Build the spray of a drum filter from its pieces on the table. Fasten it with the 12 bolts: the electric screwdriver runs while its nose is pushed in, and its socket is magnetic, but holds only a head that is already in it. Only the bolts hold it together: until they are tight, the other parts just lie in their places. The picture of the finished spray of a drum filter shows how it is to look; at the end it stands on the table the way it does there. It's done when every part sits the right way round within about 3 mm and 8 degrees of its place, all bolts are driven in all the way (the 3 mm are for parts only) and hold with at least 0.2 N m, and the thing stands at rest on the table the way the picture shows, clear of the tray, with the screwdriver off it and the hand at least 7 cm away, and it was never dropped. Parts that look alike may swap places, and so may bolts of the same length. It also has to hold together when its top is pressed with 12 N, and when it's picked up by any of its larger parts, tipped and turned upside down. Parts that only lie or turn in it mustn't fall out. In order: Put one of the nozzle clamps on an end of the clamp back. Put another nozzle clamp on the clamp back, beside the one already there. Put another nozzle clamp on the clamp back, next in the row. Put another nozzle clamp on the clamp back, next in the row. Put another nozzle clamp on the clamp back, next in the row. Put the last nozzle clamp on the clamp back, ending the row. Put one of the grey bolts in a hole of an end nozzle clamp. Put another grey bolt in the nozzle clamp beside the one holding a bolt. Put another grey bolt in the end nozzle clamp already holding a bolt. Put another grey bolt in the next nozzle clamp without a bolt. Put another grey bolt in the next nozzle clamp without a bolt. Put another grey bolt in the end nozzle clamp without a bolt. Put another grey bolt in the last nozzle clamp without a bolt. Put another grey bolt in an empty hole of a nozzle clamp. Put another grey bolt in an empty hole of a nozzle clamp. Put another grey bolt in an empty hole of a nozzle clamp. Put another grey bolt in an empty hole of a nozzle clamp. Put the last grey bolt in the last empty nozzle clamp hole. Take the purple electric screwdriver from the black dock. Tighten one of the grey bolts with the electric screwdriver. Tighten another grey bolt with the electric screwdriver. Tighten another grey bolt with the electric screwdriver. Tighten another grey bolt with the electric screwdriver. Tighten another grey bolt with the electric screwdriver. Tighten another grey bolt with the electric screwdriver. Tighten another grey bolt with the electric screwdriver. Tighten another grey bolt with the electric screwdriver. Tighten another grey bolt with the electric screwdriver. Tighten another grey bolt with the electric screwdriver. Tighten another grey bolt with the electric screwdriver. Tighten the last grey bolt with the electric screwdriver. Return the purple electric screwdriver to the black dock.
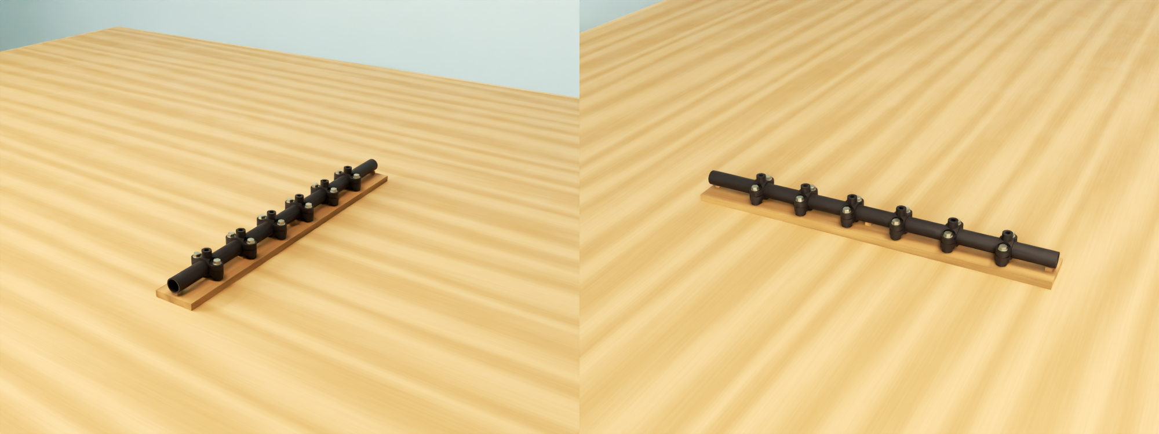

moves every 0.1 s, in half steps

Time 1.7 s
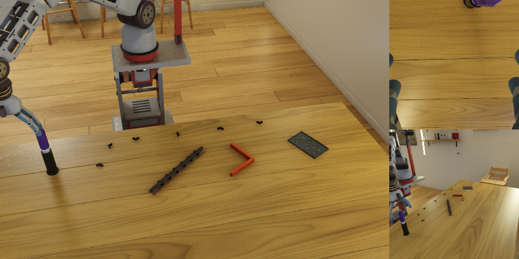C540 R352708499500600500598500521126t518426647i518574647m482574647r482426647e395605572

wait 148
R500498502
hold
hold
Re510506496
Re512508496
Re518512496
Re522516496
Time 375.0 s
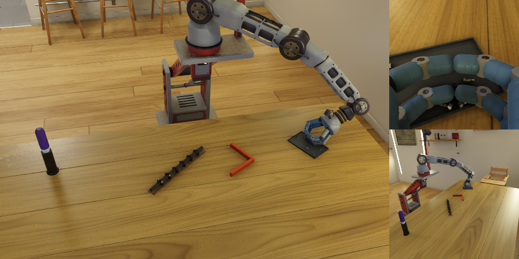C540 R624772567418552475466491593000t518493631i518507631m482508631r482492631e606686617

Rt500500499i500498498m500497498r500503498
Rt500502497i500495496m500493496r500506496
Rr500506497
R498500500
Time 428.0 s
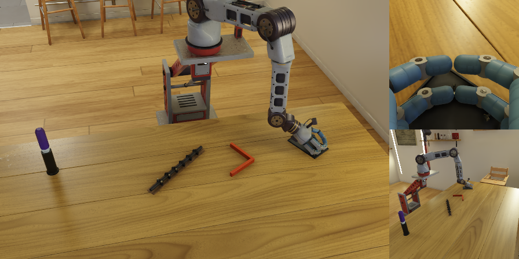C540 R639772553583552481478500402002t518491630i518509630m482509630r482491630e575647580

Rt500498500i500503500r500497500
Rt500497500m500502500
Rt500498500i500502500
hold
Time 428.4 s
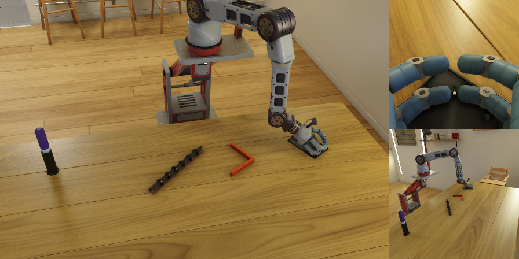C540 R639772553584552481478500402007t518488631i518512630m482512631r482488630e575647580

Rt500498500i500502500m500502500r500498500
Ri500502500m500502500
Rm500502500
Rr500499500
hold
R504498500
hold
R504500498
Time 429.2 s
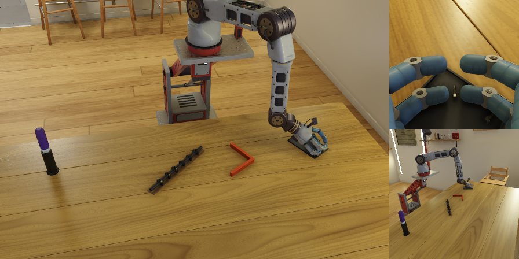C540 R640772553584552481478500402011t518486631i518514630m482514631r482486630e576647580

R500504498
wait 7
Rm500501500
hold
hold
hold
hold
hold
hold
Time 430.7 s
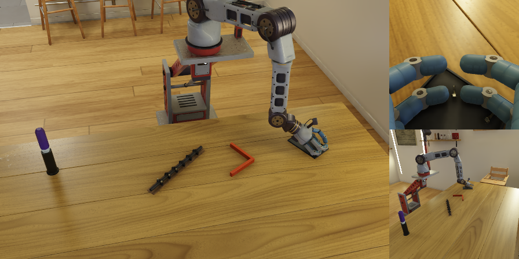C540 R640772552583552481478499402011t518486631i518514630m482514630r482486630e576647580

R500502500502500502500
R500504500502500504500t500501500i500499500m500500501r500501500
Rt500505500i500496500m500496500r500504500
R500504500500500502500i500495500r500505500
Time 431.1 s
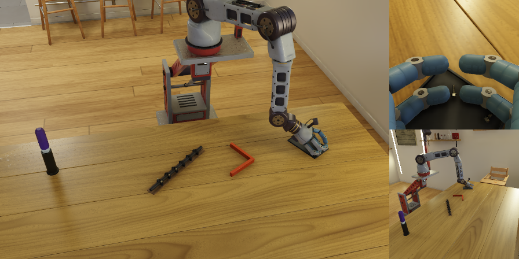C540 R640773552582554481478499402006t518489631i518512630m482512630r482488630e576647580

Rt500504500i500495500m500495500r500505500
Rt500504500i500495500m500496500r500505500
Ri500495500m500495500r500505500
Rt500504500m500501500r500499500
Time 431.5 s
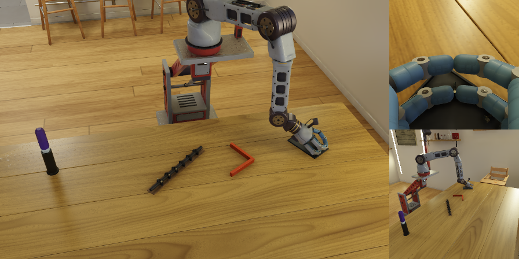C540 R640773552582554481478499402000t518493631i518507631m482509631r482492631e576647580

Rt500500499i500498499m500498499r500502499
Rt500502498i500495497m500495497r500505497
Rt500503496i500492494m500492495r500508495
Ri500494495m500493496r500507496
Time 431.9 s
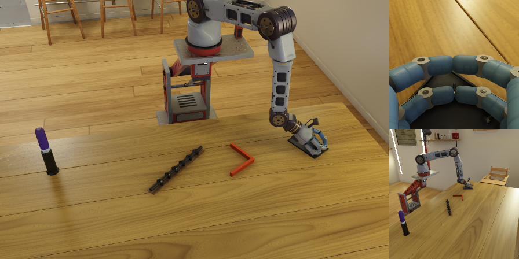C540 R640773552582554482478500402000t518493630i518505630m482507629r482493629e576647580

Rt500501499i500497498m500496498r500504498
hold
R500500500t500502499i500496498m500496498r500505498
R500498500t500503498i500495497m500495497
Rm500494497r500506497
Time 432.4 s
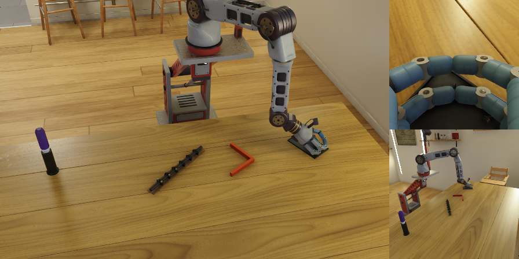C540 R640773552582554482478500402000t518493630i518505630m482507629r482493630e576647580

R502496500t500504497i500494496r500507496
R502494500t500504498
hold
R500496500
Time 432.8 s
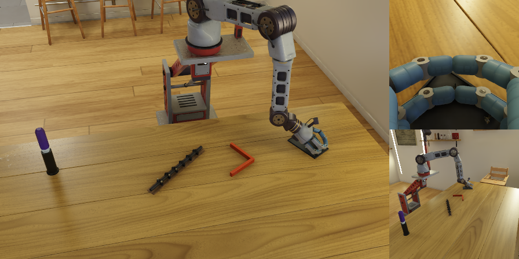C540 R640772552582554482478499402000t518493629i518505629m482507630r482493630e576646581

hold
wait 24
Rt500505497i500493495m500492495r500508495
R498496500t500508495i500487492m500486491r500514491
R494490498500500502500t500509493i500485490m500484489r500516489
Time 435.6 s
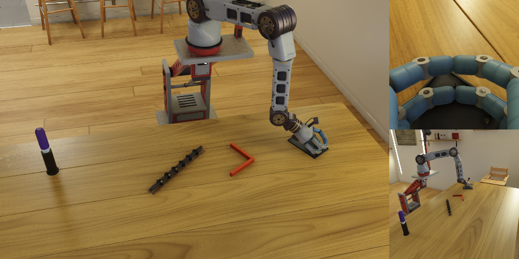C540 R640772553582554482478499402000t518494629i518505629m482507630r482493630e576645581

R484484496500502506500t500509494
R472482491500504510500t500509494
R456484489498506516500
R442486487498508522500
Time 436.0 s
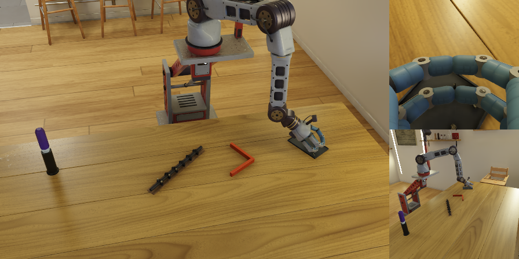C540 R634768551578559479476497403000t518494629i518504629m482507630r482493630e573639581

R434490487498508526500
R430492487498508526500
R428494485500508526500
R428494487500508526500
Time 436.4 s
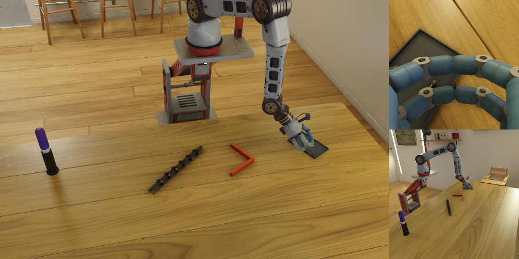C540 R620767548566571474472492404000t518494629i518504629m482507630r482493630e568630581

R426494485500508526500
R426494485500508526500
R428494483502508526500
R426496483504508524500
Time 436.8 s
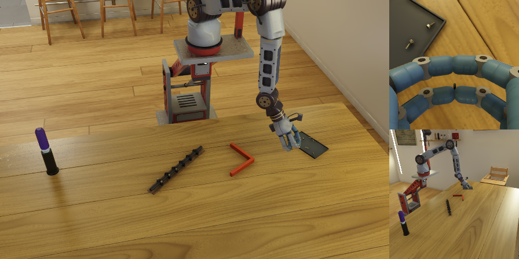C540 R605766545551581471468486406000t518494629i518504629m482507630r482493630e563623580

R426496481504508524500
R424498483504508524500
R426496485504508522500
R424496485506508522500
